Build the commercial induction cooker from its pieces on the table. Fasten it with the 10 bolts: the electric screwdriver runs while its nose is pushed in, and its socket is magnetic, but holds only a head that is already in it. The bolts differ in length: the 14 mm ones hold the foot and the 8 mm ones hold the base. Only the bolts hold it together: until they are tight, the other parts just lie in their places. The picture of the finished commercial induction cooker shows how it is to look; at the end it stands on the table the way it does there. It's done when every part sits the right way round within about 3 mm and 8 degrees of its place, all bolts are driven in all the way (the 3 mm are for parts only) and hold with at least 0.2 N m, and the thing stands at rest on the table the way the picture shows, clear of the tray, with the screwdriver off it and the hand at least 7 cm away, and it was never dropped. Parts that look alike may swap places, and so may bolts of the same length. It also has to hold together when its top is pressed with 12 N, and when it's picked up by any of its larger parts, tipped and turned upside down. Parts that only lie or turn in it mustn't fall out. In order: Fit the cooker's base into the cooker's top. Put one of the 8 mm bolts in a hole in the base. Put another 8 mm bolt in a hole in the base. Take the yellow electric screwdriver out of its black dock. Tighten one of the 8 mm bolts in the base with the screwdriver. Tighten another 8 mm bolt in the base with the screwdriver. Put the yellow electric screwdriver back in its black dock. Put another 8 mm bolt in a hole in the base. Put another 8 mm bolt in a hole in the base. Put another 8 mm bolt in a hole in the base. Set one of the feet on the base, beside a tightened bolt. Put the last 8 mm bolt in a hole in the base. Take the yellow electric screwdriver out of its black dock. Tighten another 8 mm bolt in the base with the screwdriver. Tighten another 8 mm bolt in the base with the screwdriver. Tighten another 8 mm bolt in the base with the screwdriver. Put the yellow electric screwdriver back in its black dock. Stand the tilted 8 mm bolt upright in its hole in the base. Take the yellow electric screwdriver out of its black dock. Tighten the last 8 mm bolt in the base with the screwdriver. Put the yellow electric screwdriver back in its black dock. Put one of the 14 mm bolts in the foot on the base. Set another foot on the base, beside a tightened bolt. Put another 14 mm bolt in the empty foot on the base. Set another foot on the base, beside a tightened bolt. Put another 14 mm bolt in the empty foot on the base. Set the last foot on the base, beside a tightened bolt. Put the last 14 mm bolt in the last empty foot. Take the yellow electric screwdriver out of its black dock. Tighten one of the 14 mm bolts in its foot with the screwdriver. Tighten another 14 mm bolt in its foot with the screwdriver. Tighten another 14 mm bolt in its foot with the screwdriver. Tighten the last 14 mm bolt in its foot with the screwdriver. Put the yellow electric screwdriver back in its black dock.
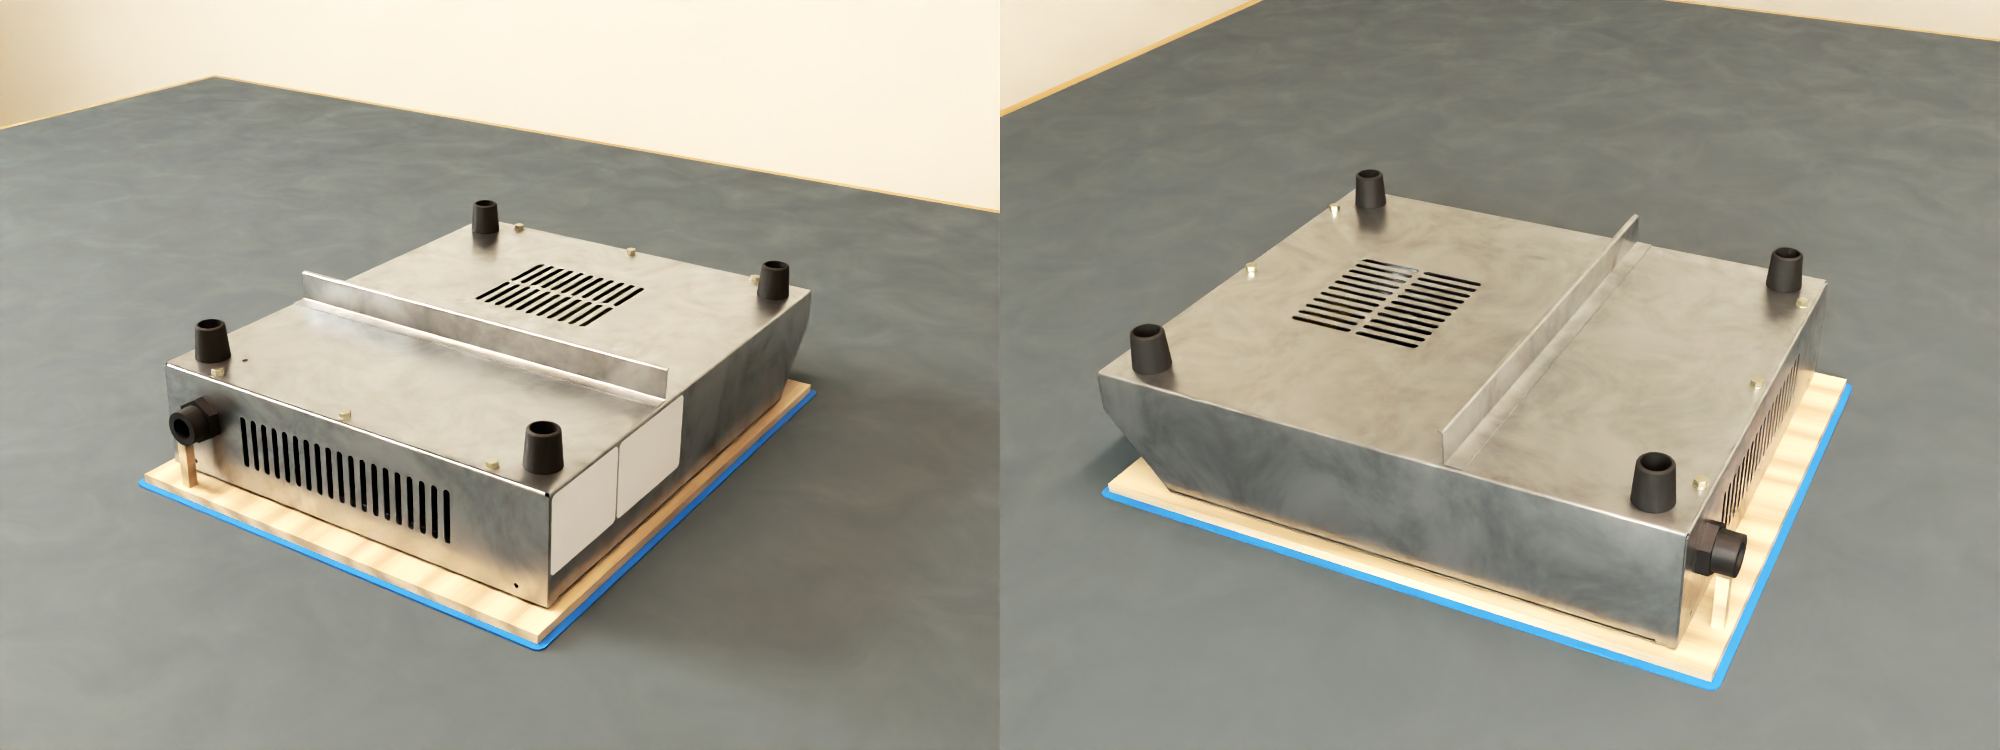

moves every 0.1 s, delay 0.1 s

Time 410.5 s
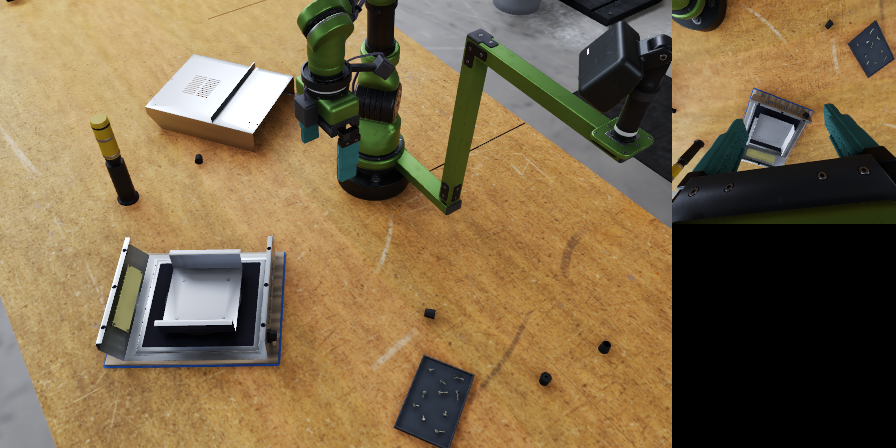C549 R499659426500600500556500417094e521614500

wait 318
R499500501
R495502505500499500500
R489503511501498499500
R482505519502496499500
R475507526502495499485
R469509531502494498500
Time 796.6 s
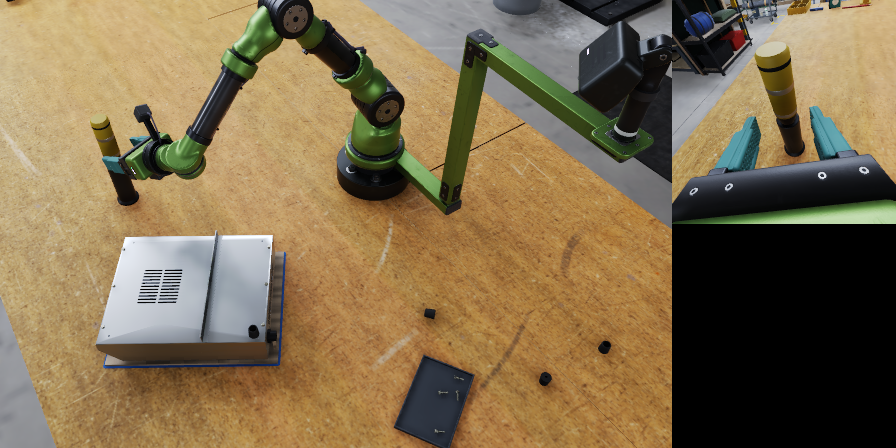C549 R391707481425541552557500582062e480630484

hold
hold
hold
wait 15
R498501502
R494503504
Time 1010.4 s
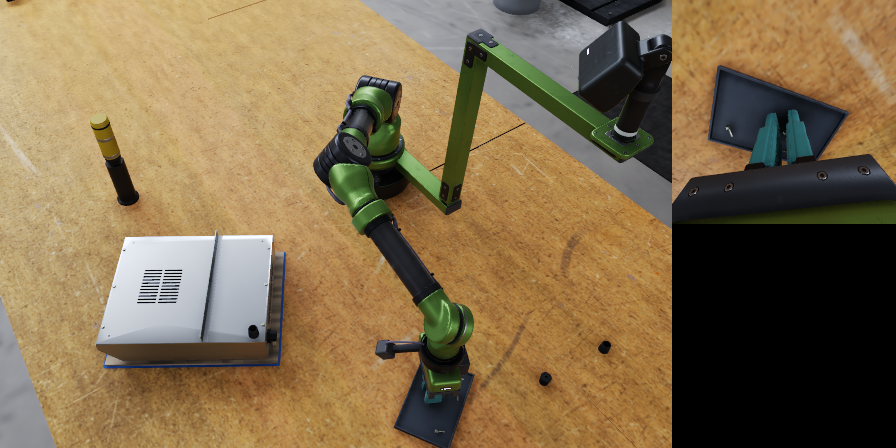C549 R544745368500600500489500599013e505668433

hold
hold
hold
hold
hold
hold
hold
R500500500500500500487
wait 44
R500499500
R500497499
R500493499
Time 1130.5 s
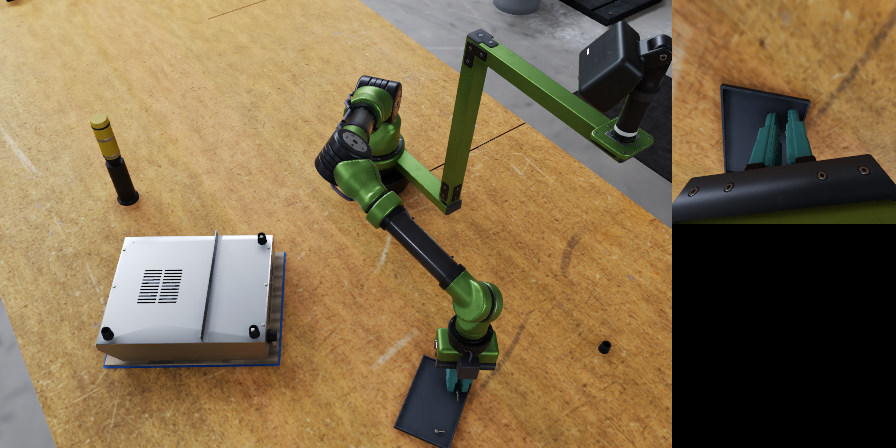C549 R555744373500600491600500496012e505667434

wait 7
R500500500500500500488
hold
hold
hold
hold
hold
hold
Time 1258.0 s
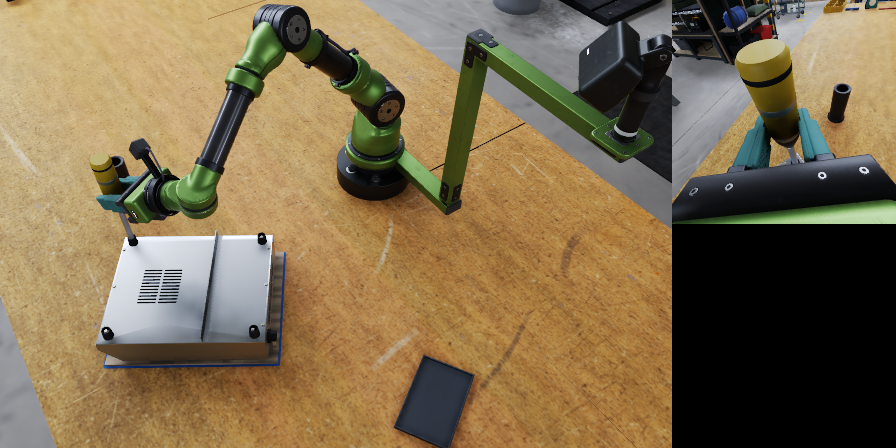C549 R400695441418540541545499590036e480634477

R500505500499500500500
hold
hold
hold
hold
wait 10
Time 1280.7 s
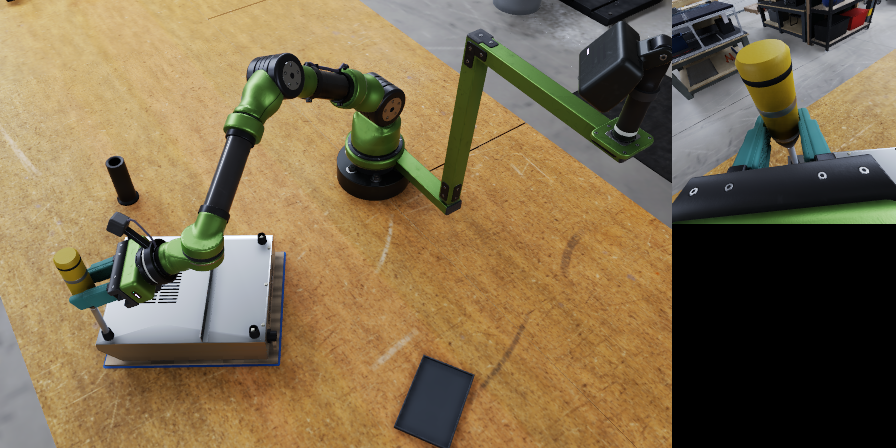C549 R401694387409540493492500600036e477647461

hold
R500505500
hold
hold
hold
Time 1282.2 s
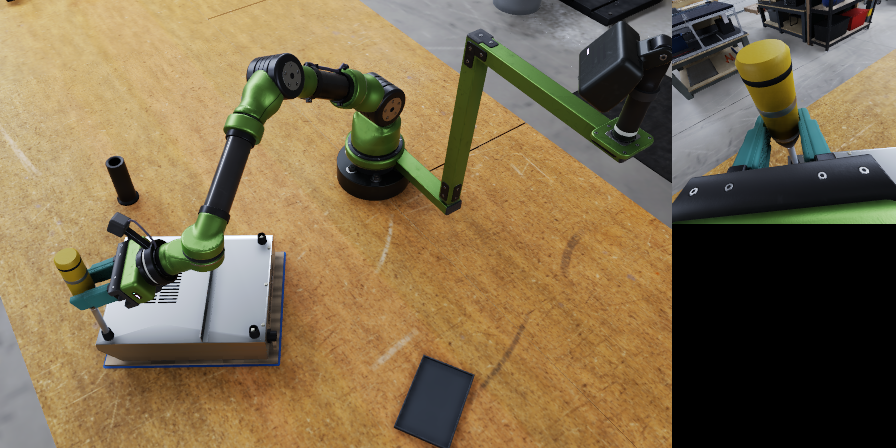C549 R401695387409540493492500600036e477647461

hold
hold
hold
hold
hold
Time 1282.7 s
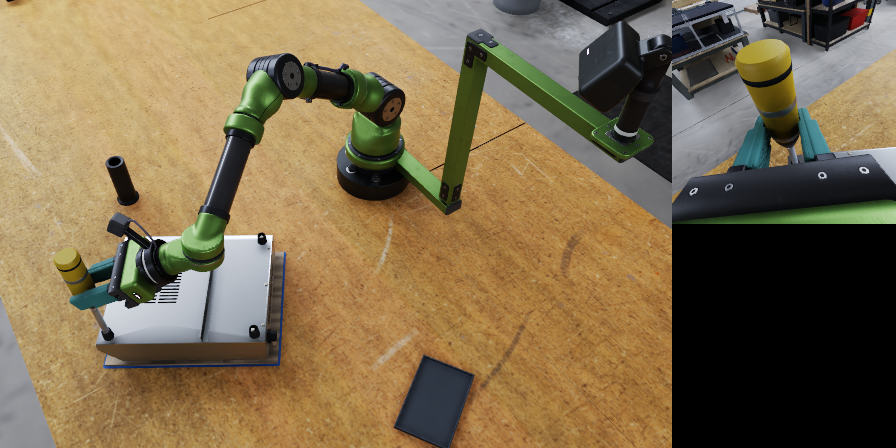C549 R401695387409540493493500600036e477647461

hold
hold
hold
hold
hold
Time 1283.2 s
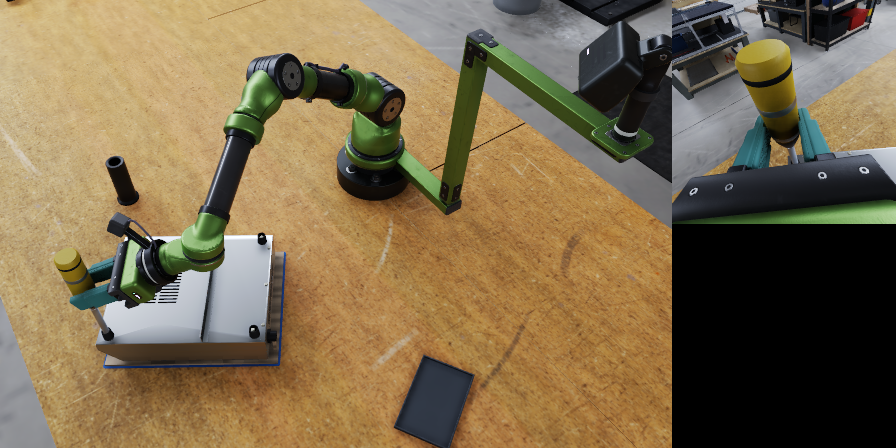C549 R401695387409540493493500600036e477647461

hold
hold
hold
hold
hold
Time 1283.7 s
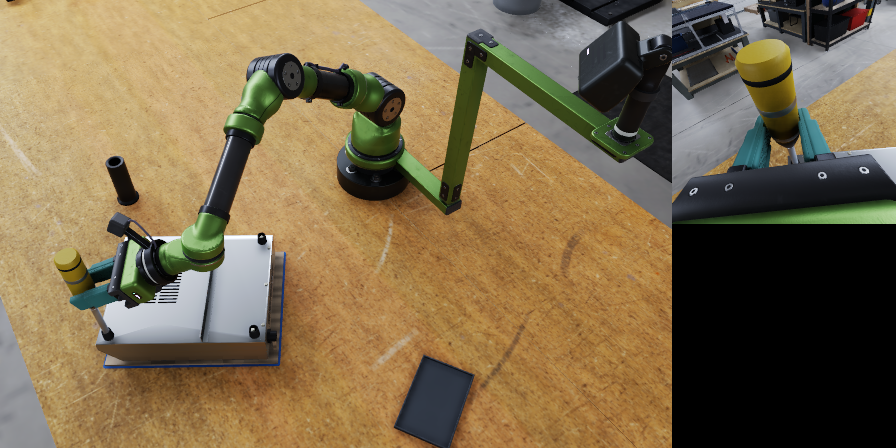C549 R401695387409540493493500600036e477647461

hold
hold
hold
hold
hold
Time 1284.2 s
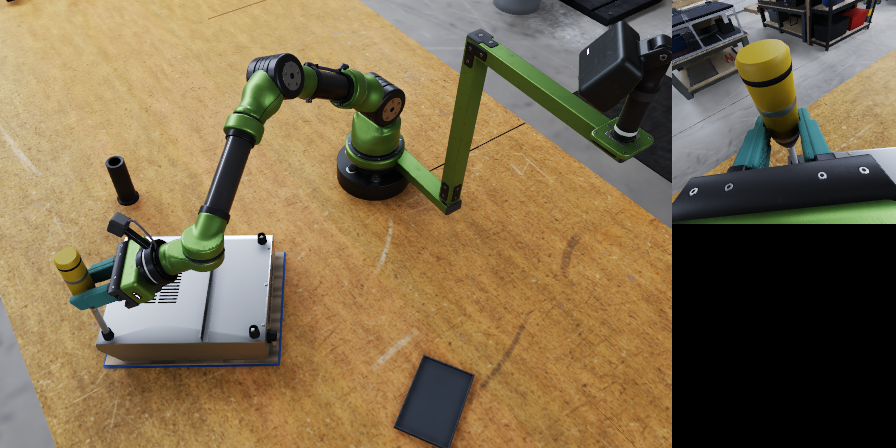C549 R401695387409540493493500600036e477647461

hold
hold
hold
hold
hold
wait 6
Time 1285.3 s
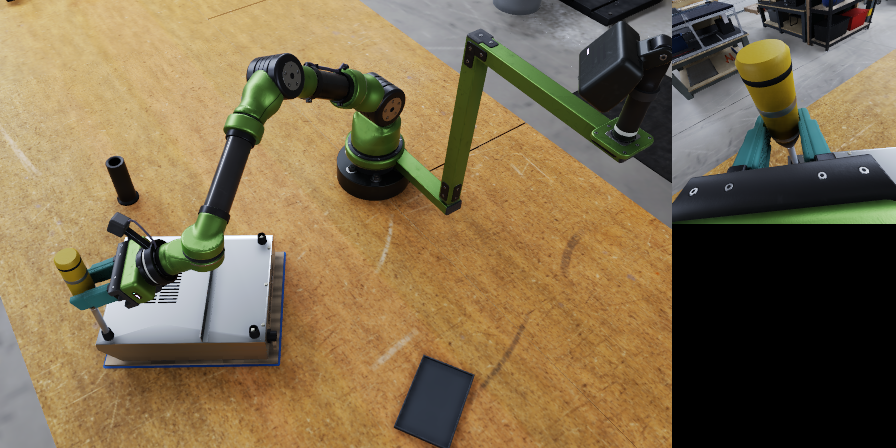C549 R401695387409540493493500600036e477647461

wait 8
R500503500
R500501500
R500496500
R500491500
R500486500
R502483500e501495504
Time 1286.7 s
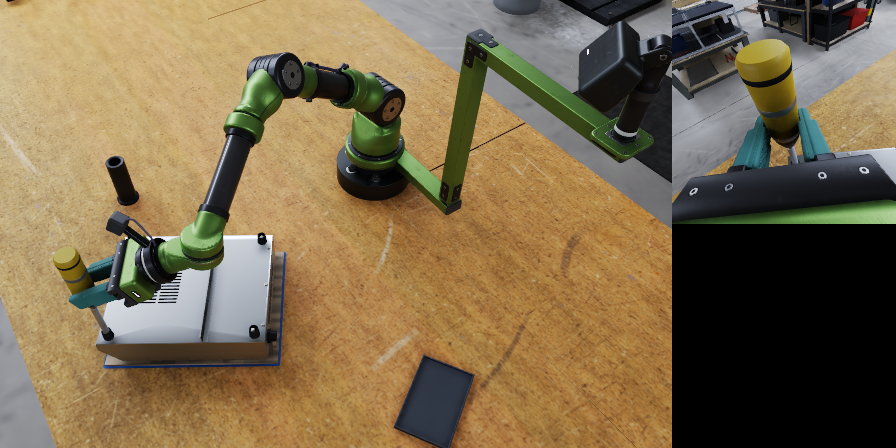C549 R401694387409541493492500600036e478646461

R506488501
R512491501
R520492500
R530495500501499500500
R539496501501498500500
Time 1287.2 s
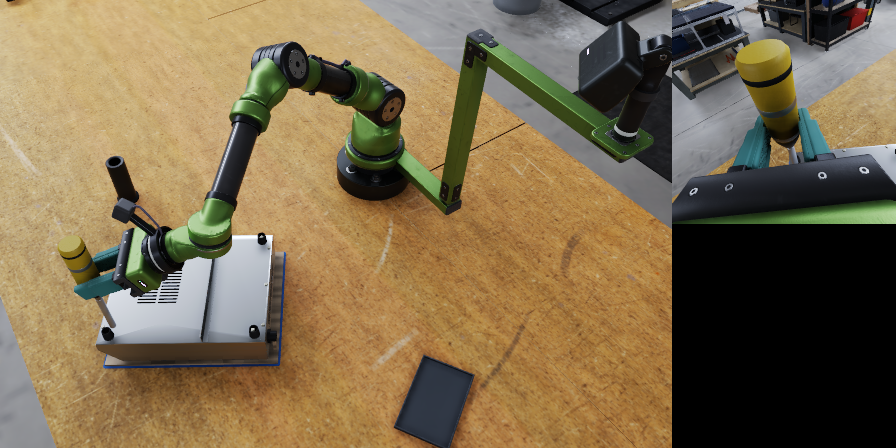C549 R406688388409541493492500600036e480642463

R547496501
R551496502500499500500e518484505
R553498502500498500500
R553499503
R554500502500498500500
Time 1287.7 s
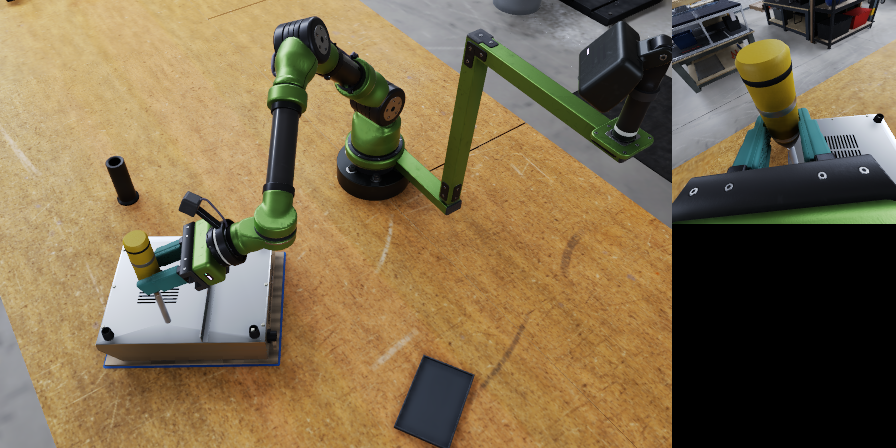C549 R431686389409541490489500599036e490633466

R552500503
R548501505500499500500
R541502505500499500500e512495501
R531504504
R520505502
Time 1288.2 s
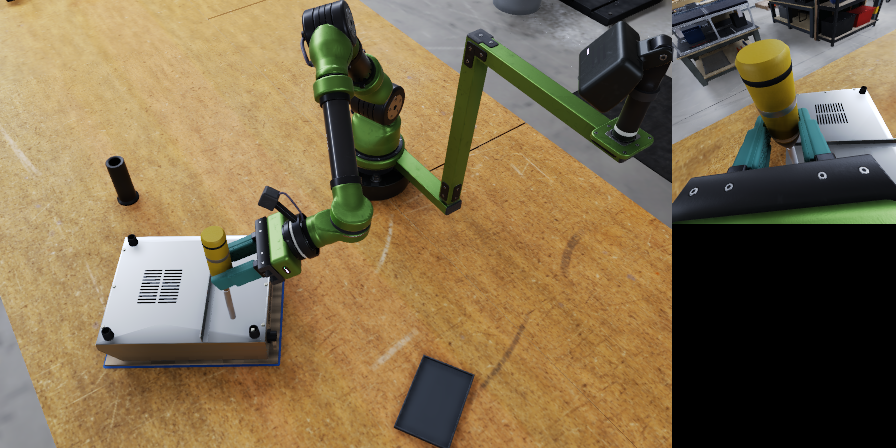C549 R460687391410541487486500599036e501628467

R511504501500499500500
R504503501
hold
hold
hold
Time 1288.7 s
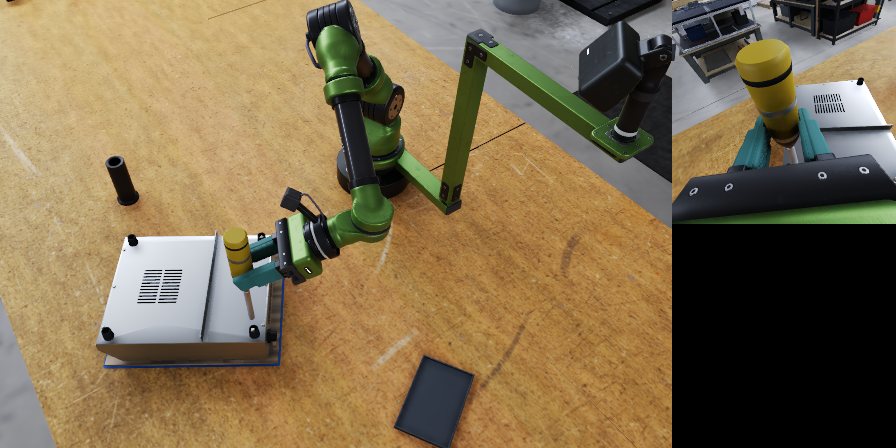C549 R464689392410541486485500599036e502628467

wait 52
R501499498
R502500494
R503501492
R502502492
R501504494
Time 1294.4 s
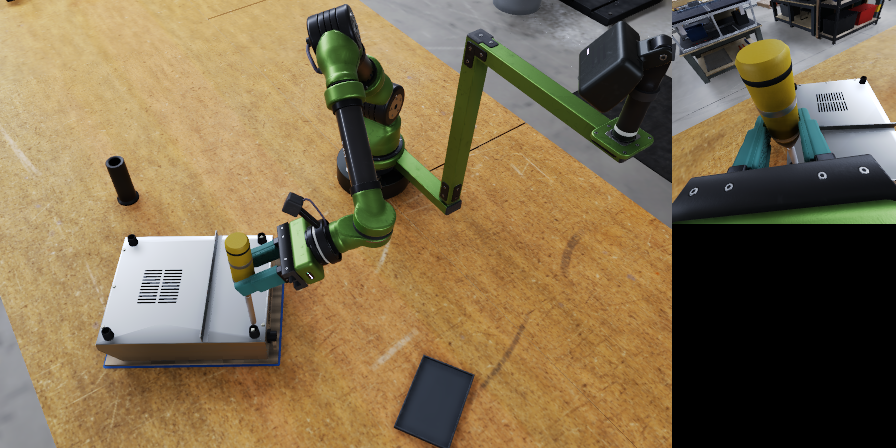C549 R465689389410541486485500599036e502629465

R500504497
R500504499
hold
R500501500
hold
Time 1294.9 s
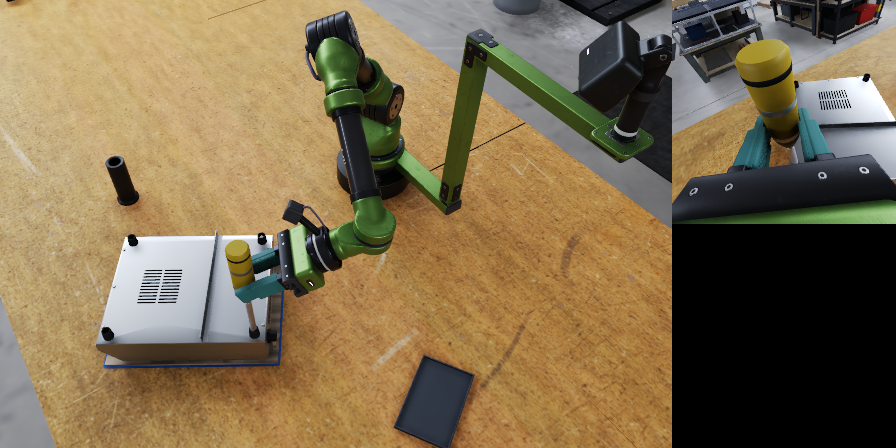C549 R465691388410541486485500599036e501630463

R500501500
hold
R501501500
R501501500
R500501500
hold
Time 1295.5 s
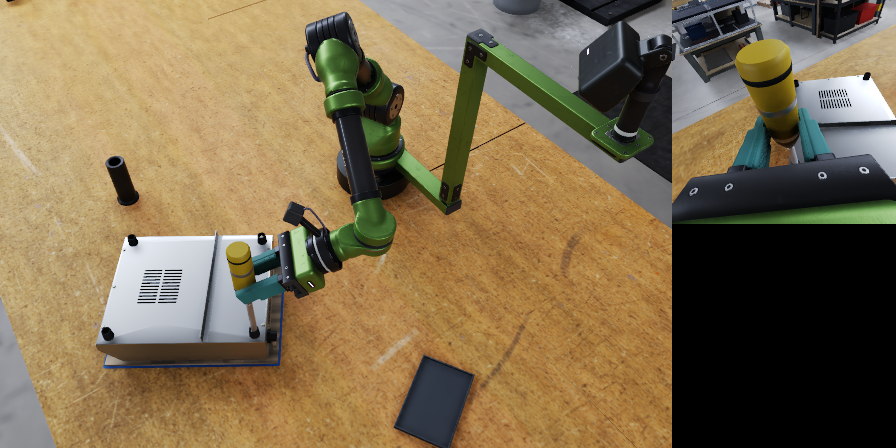C549 R465692388410541486485500599036e501631462

hold
hold
hold
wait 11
R499500500
R498500500
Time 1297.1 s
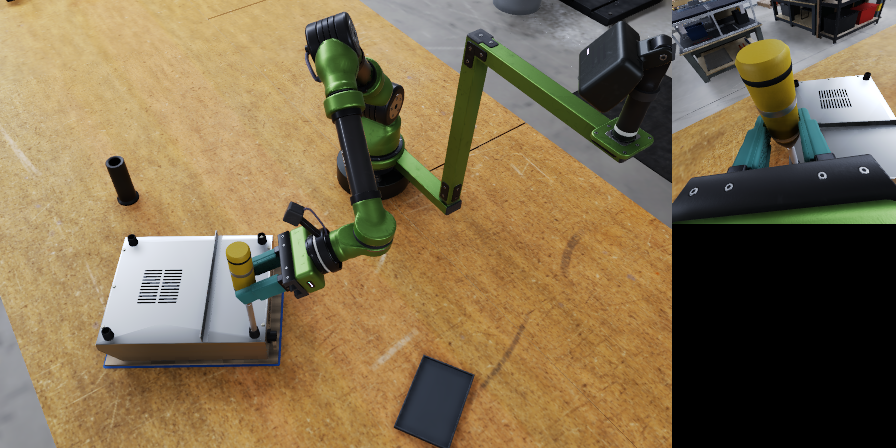C549 R465692388410541486485500599036e501631462

hold
hold
R500500500
R501500500
R502500501
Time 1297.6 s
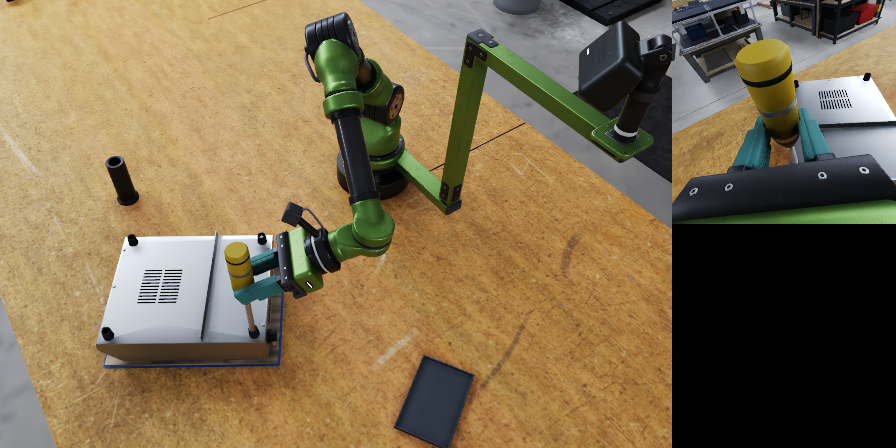C549 R464692388410541486485500599036e501631462

hold
R502501500
R502501500
R502501501
hold
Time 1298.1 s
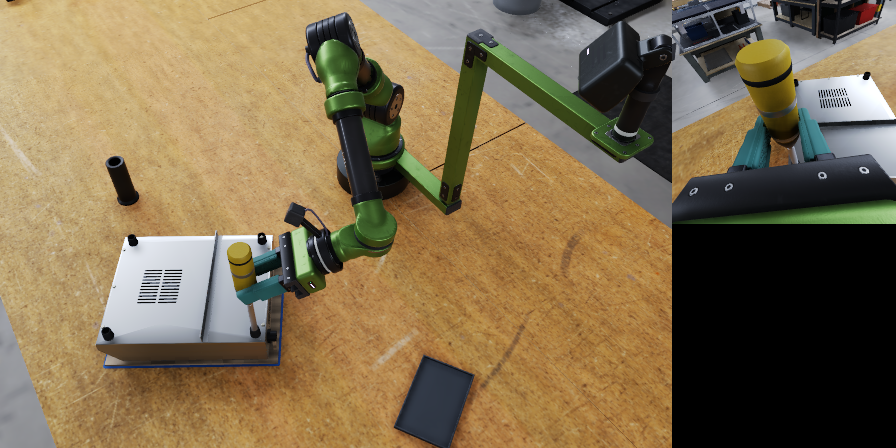C549 R465693388410541486485500599036e501631462

R500499500
R499500499
R498501499
hold
R498500500
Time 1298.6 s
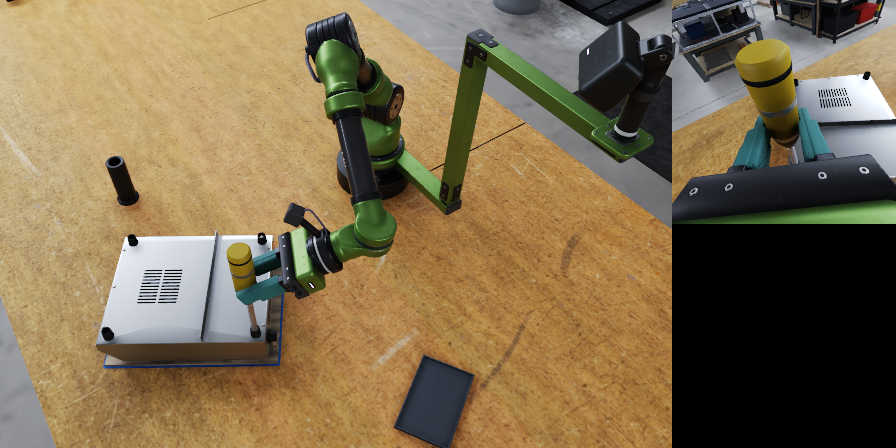C549 R465693388410541486485500599036e501631462

hold
hold
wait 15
R499500499
R499501499
hold
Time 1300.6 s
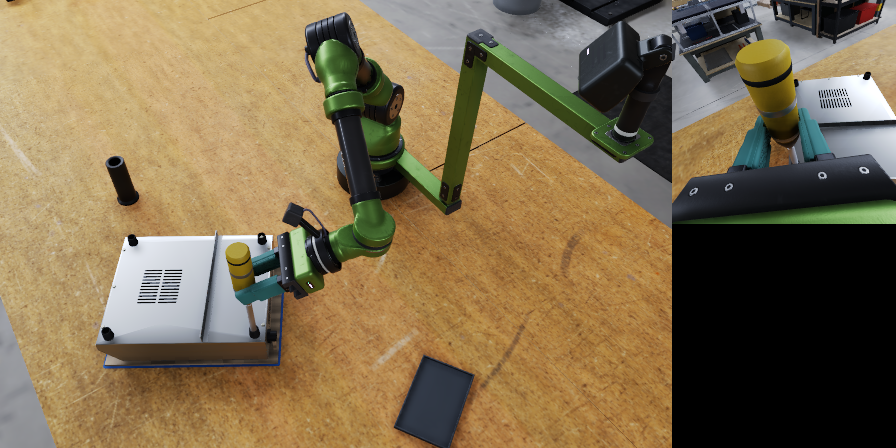C549 R464693388410541486485500599036e501631462

hold
hold
R501500499
R501500500
R501500501
hold
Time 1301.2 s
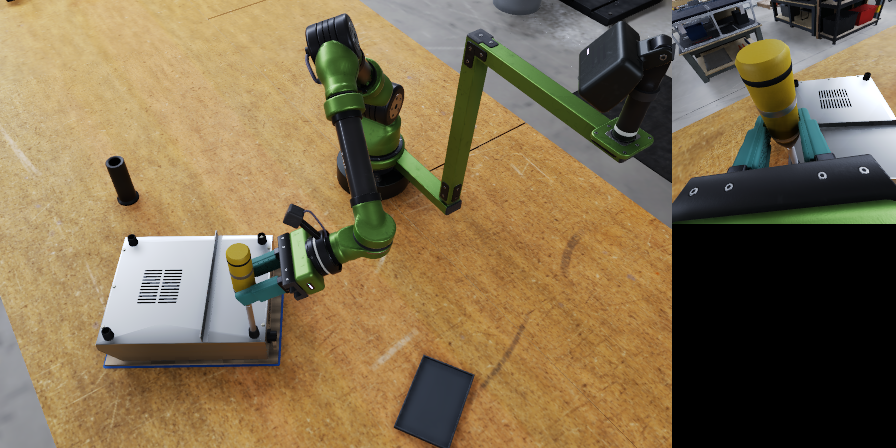C549 R465693388410540486485500599036e501631462

R499500501
hold
R499500500
R499500499
R500500499
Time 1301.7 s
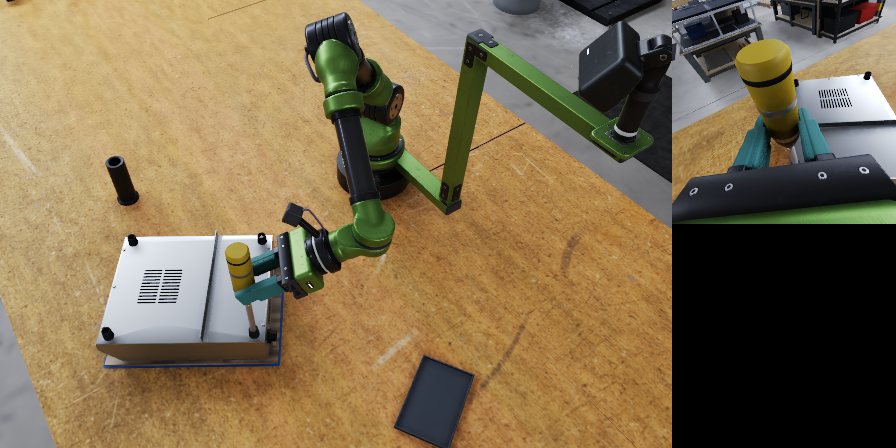C549 R464693388410541486485500599036e501631462

hold
R501500500
hold
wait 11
R500501500
R500503500
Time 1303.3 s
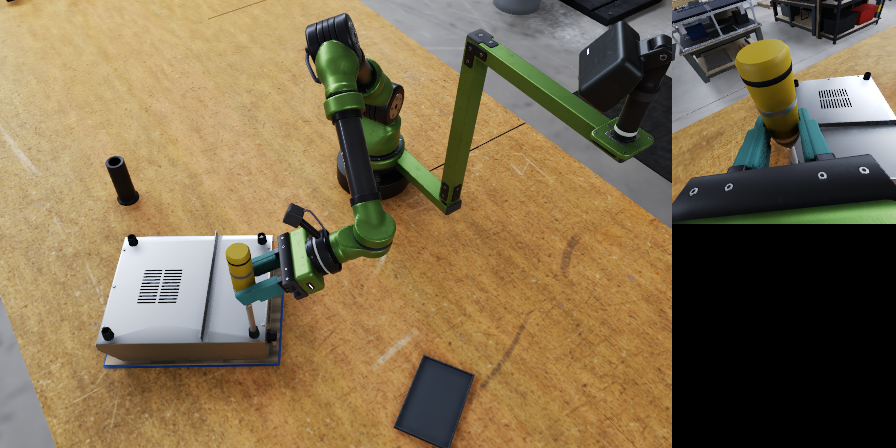C549 R464693388410541486485500599036e501631462

R500504500
R500505500
hold
hold
hold
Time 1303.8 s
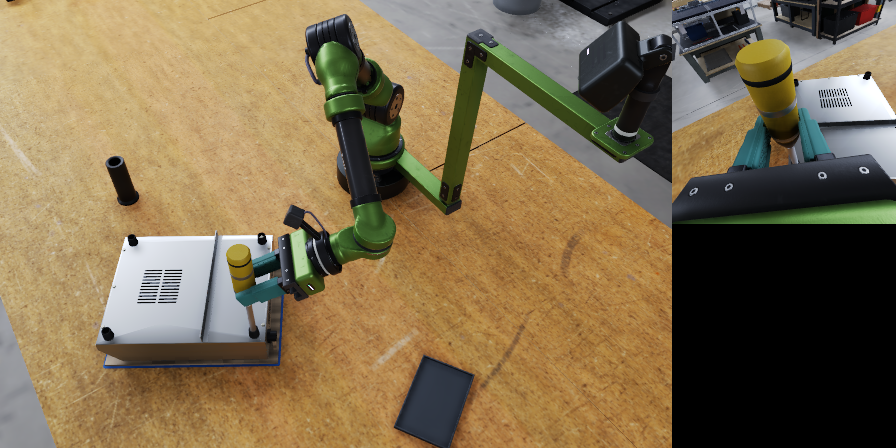C549 R465693388410540486485500599036e501631462

R500504500
hold
hold
hold
R499504500
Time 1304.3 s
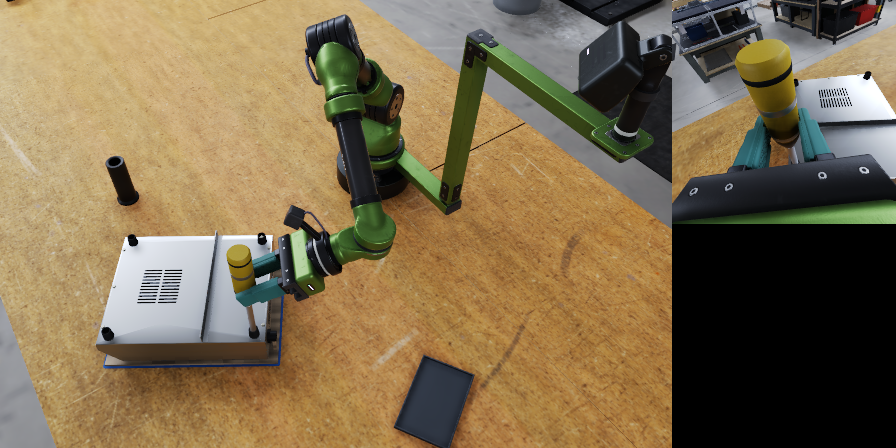C549 R465694388409540486485500599036e501631462

hold
hold
hold
hold
R500504501
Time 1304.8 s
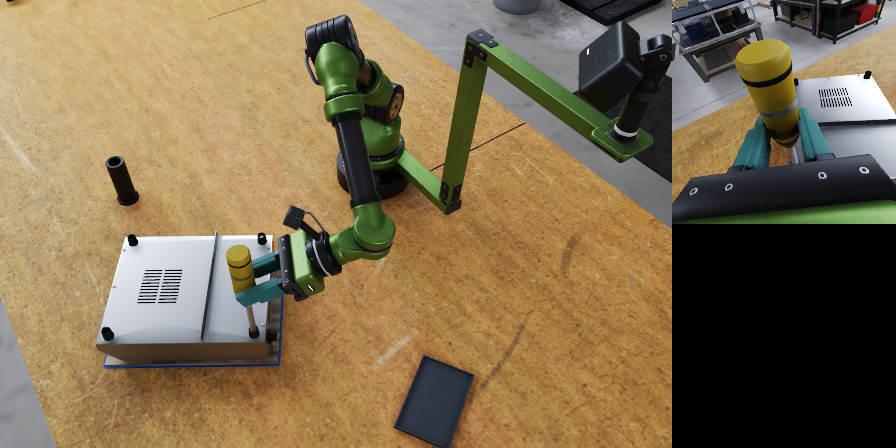C549 R464694388410541486485500599036e501631462

hold
hold
hold
hold
hold
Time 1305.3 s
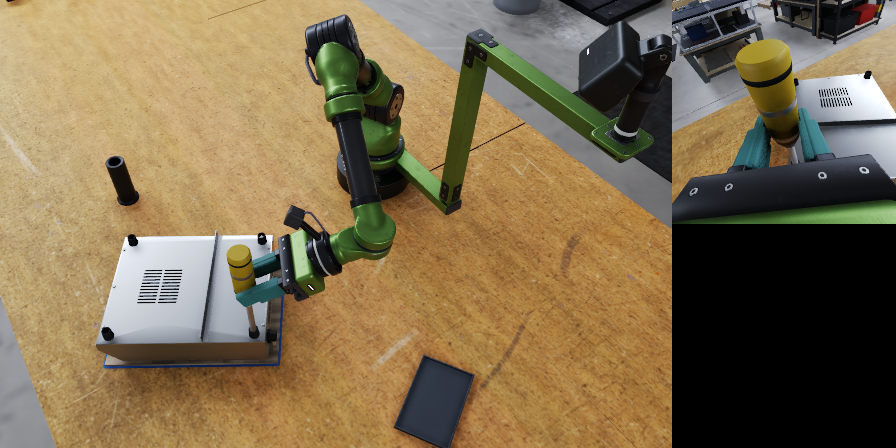C549 R465694388410540486485500599036e501631462

R499504501
hold
hold
R499503500
hold
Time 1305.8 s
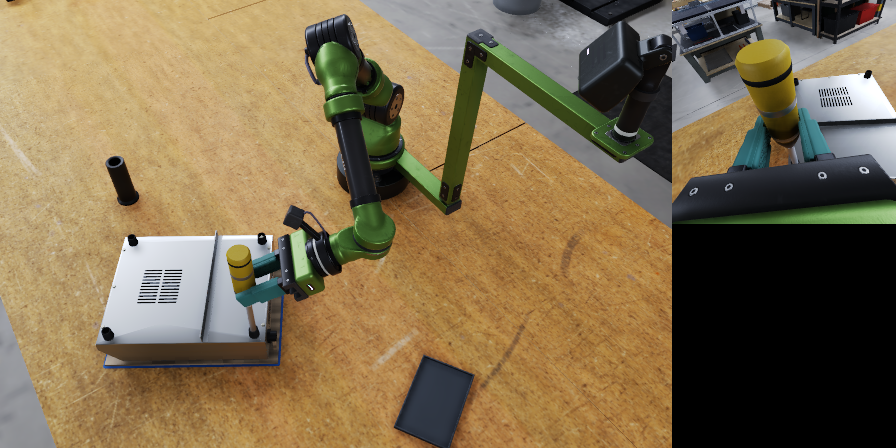C549 R464694388410540486485500599036e501631462

hold
hold
R499504500
hold
hold
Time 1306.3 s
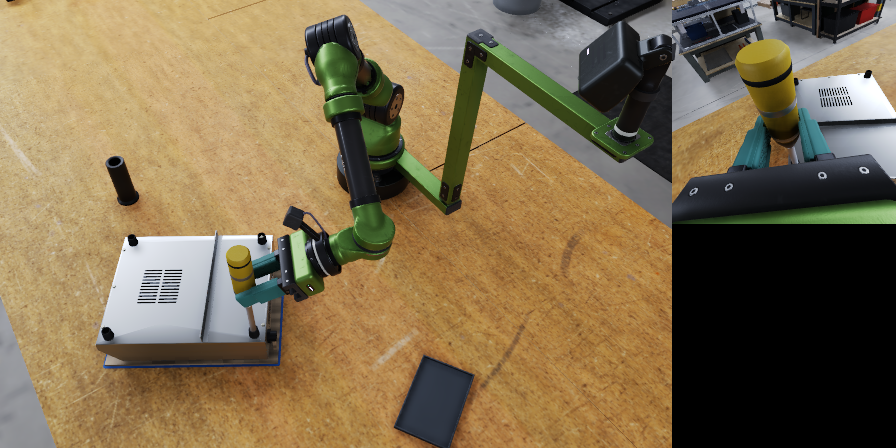C549 R464694388410541486485500599036e501631461

hold
hold
hold
hold
R500503501
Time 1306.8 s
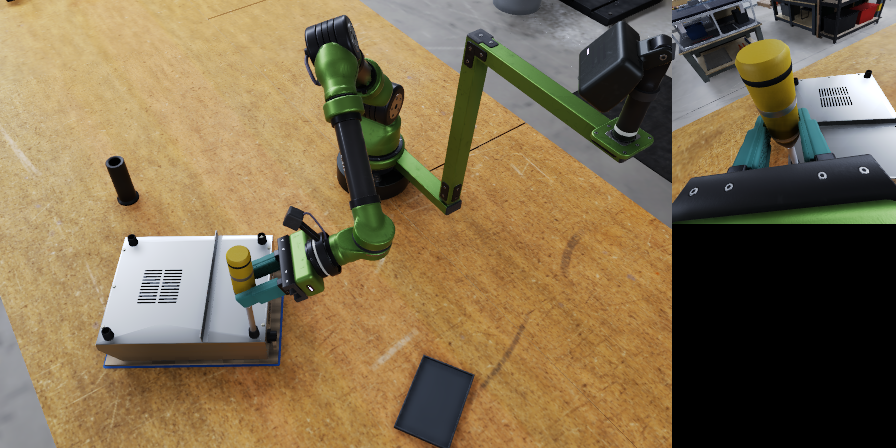C549 R464694388410541486485500599036e501631461

hold
R500504500
R499504500
hold
hold
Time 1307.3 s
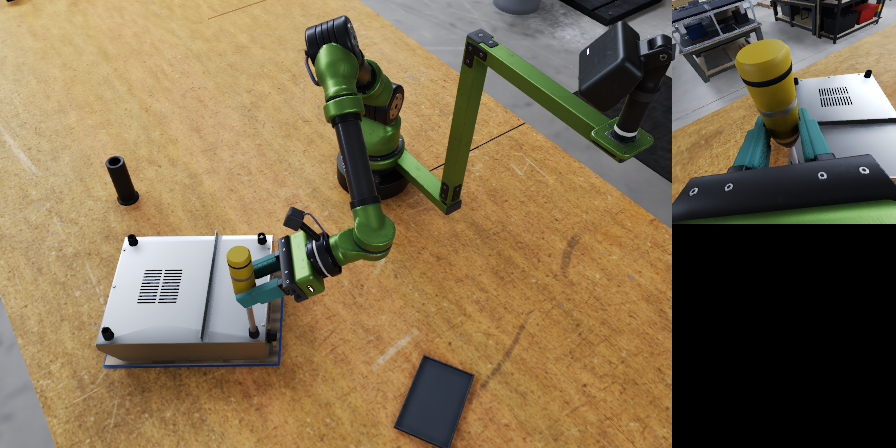C549 R464695388410541486485500599036e501631461

hold
hold
R499504501
hold
R499504500
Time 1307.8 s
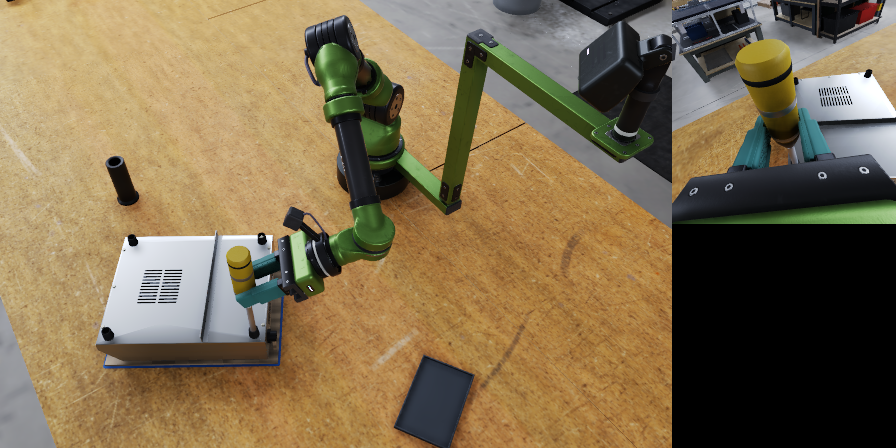C549 R464695388410541486485500599036e501631461

hold
R499504500
hold
hold
hold
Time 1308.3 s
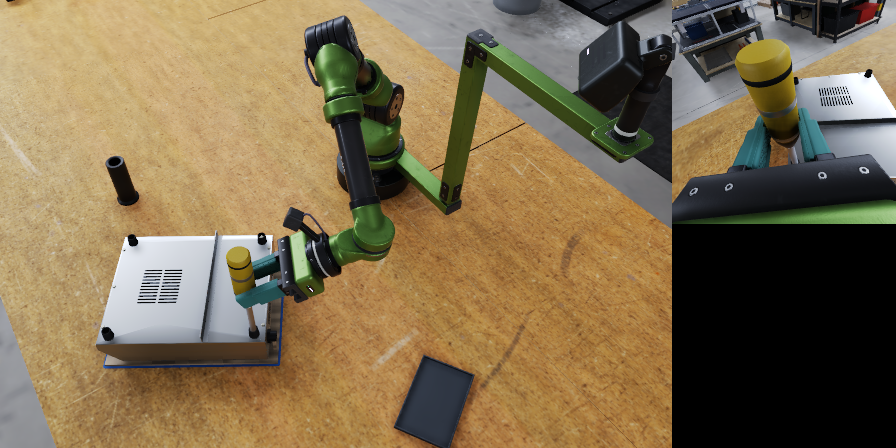C549 R464695388410541486485500599036e501632461

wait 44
R500503500
R500500500
R499496500
R499493500
R500489500
R500485501
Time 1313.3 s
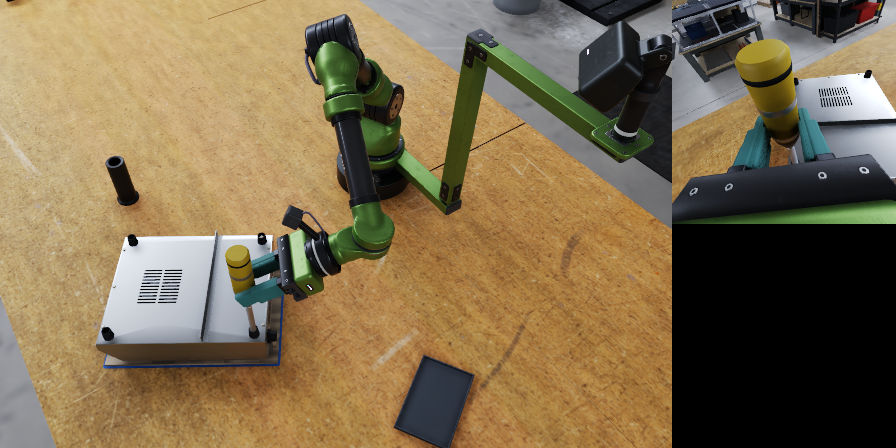C549 R464693388410541486485500599036e502630462

R500487504500501500500e499496506
R499490509500503500500
R499492515500505499500
R499494523500507499500
R500495532500509499500
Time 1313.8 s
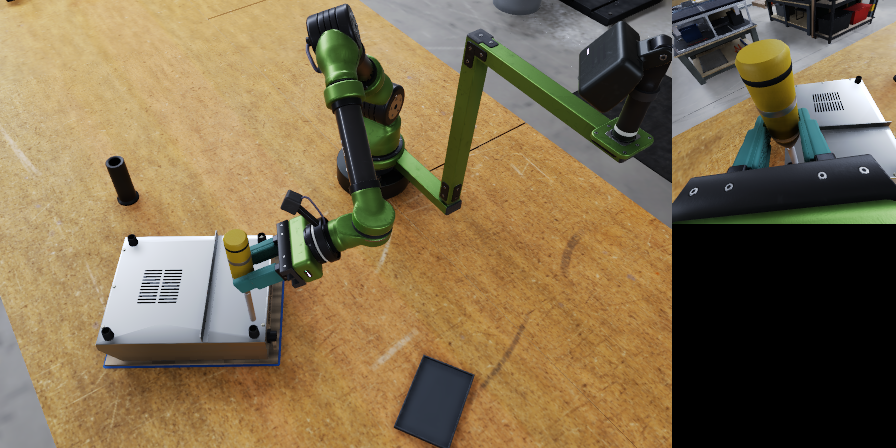C549 R464688392410542490489500599036e502628466

R501495541500511498500
R502496547500513498500
R501497550500514499500
R502498552500514500500
R503500553501515501500
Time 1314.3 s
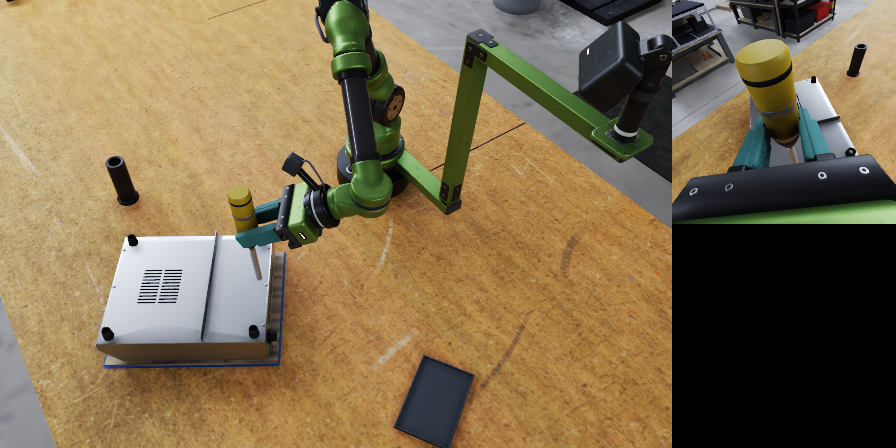C549 R464686414411545509510500600036e506622476

R503501550501515502500
R503502545501514502500
R502502538501512502500
R501503529501509502500
R501505520500506501500
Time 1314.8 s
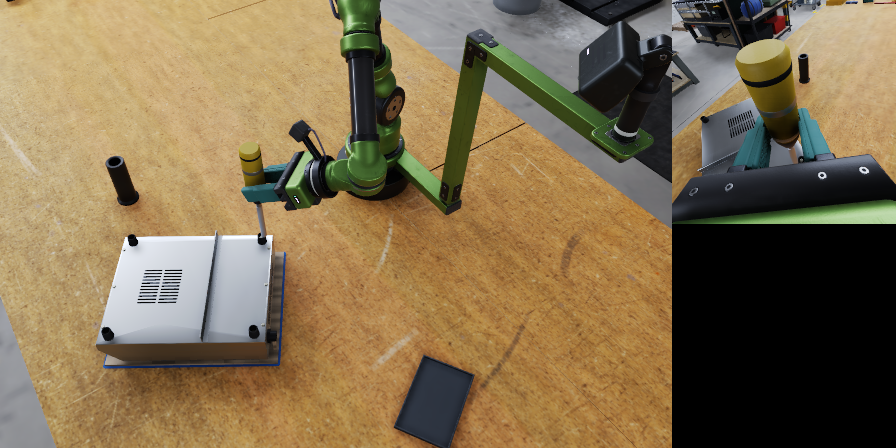C549 R465687440415542531534500594036e511618485

R501504511500503501500
R500503505
R500501501
hold
hold
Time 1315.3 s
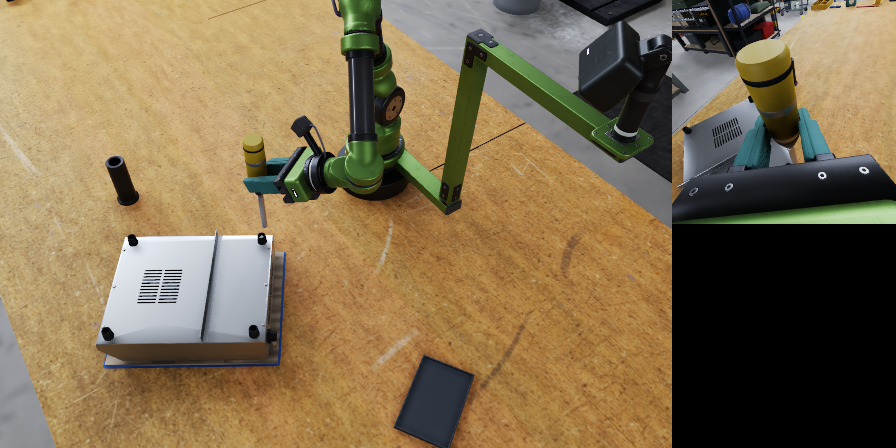C549 R465689445416541536539500592036e512617486

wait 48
R499499496
R496499492e490504493
R496501491
R497504494
R498505496
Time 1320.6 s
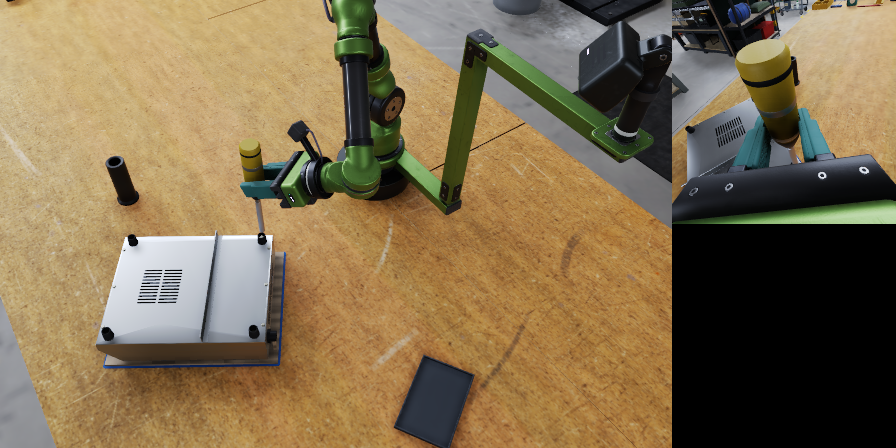C549 R464690442416541536539500592036e508619483

R500504499
R500502500
R500501500
R500501500
hold
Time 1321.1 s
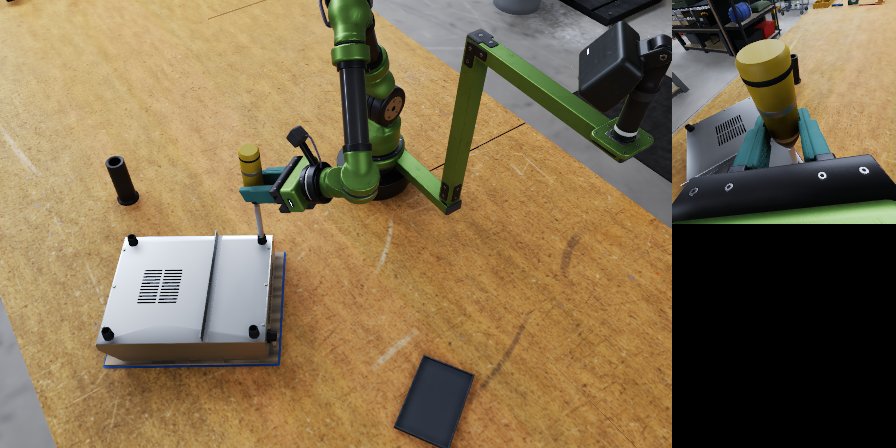C549 R464691442416541536539500592036e507619482

R500501500
R500502500
R500502500
R501501499
R501501499
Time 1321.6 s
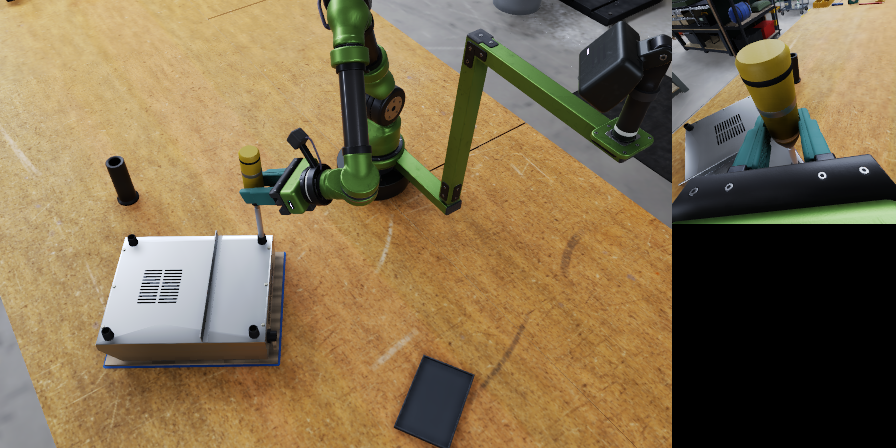C549 R464692442416541536539500592036e507620481

hold
R500500501
R499500501501501500500
hold
hold
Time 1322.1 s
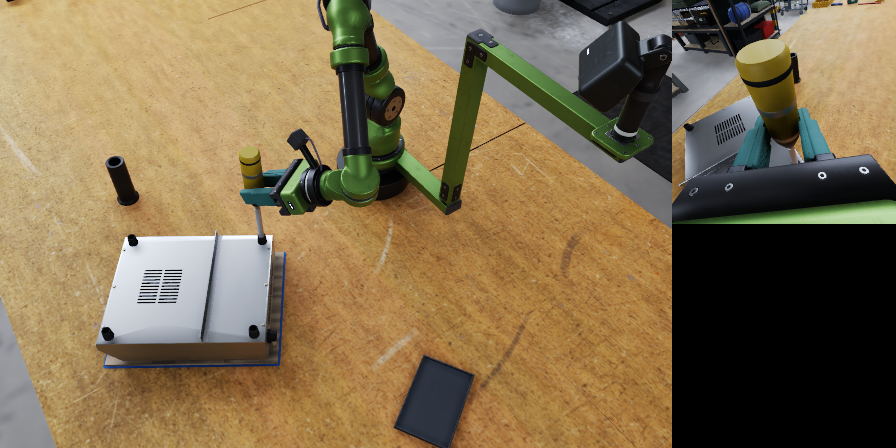C549 R464693442416541536540500592036e507620481

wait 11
R500500500
hold
R501500501
hold
R500500500
hold
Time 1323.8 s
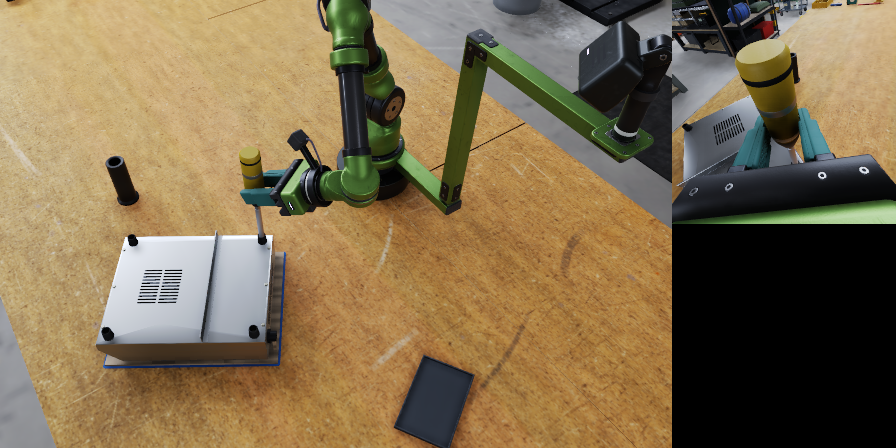C549 R464693442416541536540500592036e507620481

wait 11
R500501500
R500502500
R500504500
R500505500
hold
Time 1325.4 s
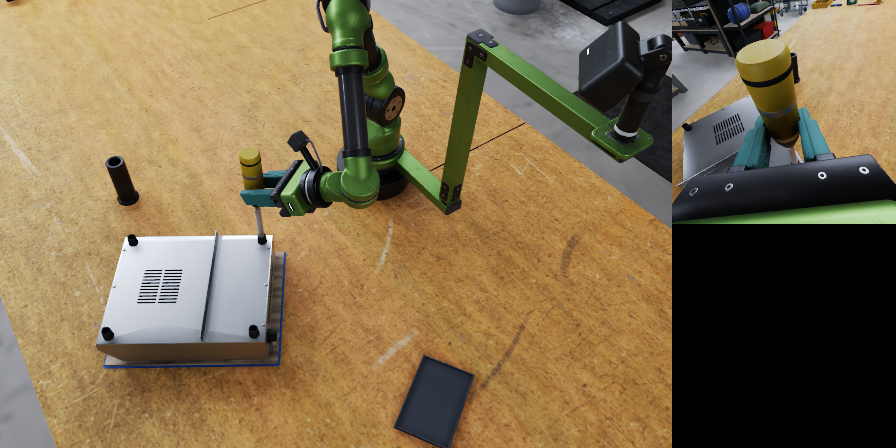C549 R464693442416540537540500592036e506620480

hold
R500503500
hold
hold
hold
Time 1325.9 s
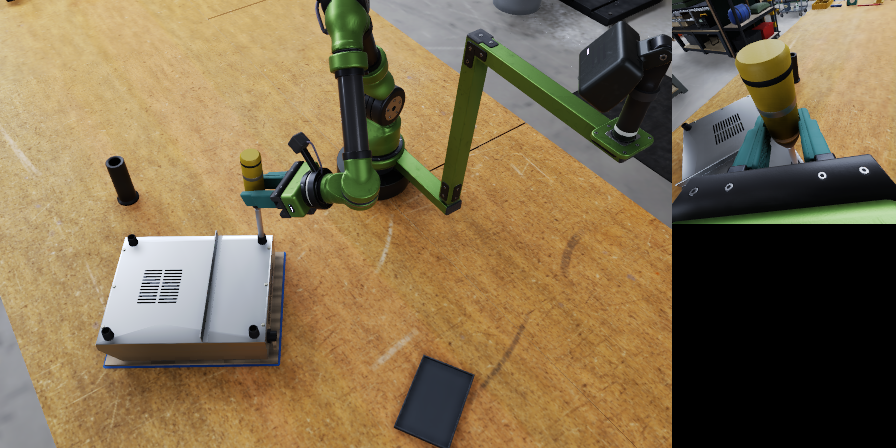C549 R464694442416540537540500592036e506620480

hold
hold
R499503500
hold
hold
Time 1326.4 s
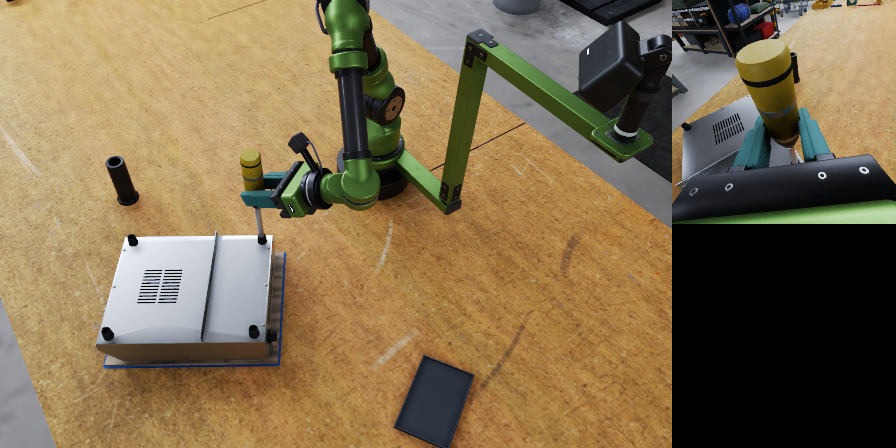C549 R464694442416540537540500592036e506620480

hold
R500503500
hold
hold
hold
